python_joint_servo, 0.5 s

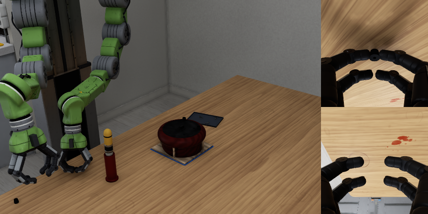R joints 37 18 60 33 49 -120 -84, 563 -517 229, 25 -2 -97, 0 100 -2, 30, tips 19 -23 131, 18 23 131, -18 23 131, -18 -23 131. L joints -64 5 34 52 20 -87 -44, 337 -269 18, 22 -23 -95, 70 72 -1, 11, tips 18 13 131, 18 -14 130, -18 -10 129, -18 10 129. Torso joints 739. Base. Camera 1472 -934 883, -64 63 -43, 72 70 -4
right.servo_j([0.641, 0.309, 1.041, 0.572, 0.857, -2.094, -1.464])
right.gripper.move(0.030)
right.move_thumb(0.019, -0.023, 0.131)
right.move_index(0.018, 0.023, 0.131)
right.move_middle(-0.018, 0.023, 0.131)
right.move_ring(-0.018, -0.023, 0.131)
left.servo_j([-1.115, 0.091, 0.589, 0.905, 0.343, -1.524, -0.768])
left.gripper.move(0.011)
left.move_thumb(0.018, 0.013, 0.131)
left.move_index(0.018, -0.014, 0.130)
left.move_middle(-0.018, -0.010, 0.129)
left.move_ring(-0.018, 0.010, 0.129)
torso.move(0.739)
base.move(0.000, 0.000, 0.000)

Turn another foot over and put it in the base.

right.servo_j([0.635, 0.294, 1.073, 0.547, 0.900, -2.118, -1.396])
right.move_index(0.018, 0.022, 0.130)
right.move_middle(-0.018, 0.022, 0.131)
right.move_ring(-0.018, -0.022, 0.131)
left.servo_j([-1.063, -0.158, 0.804, 1.187, 0.440, -1.590, -0.642])
left.gripper.move(0.000)
left.move_thumb(0.018, 0.011, 0.129)
left.move_index(0.018, -0.009, 0.128)
